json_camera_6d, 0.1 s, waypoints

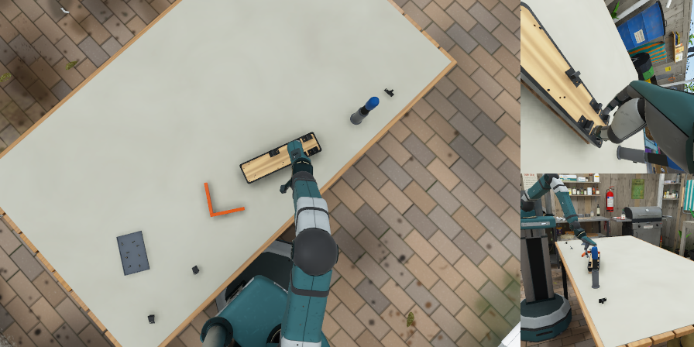R 147 -76 1306, 35 -3 94, -36 -93 10, 16, tips 15 25 124, 15 68 125, 7 44 74. Base. Camera 1386, 1 -11 -99
{"arm": {"position": [0.147, -0.076, 1.306], "rotation": [-0.865, 0.374, 0.334, -0.362, -0.927, 0.102], "gripper": 0.016, "thumb": [0.015, 0.025, 0.124], "index": [0.015, 0.068, 0.125], "middle": [0.007, 0.044, 0.074]}, "base": [0.000, 0.000, 0.000]}

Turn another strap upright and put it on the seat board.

{"arm": {"position": [0.143, -0.080, 1.296], "rotation": [-0.941, 0.266, 0.207, -0.236, -0.958, 0.162], "gripper": 0.015, "thumb": [0.015, 0.025, 0.124], "index": [0.015, 0.067, 0.125], "middle": [0.007, 0.044, 0.075]}, "base": [-0.001, 0.000, 0.000]}
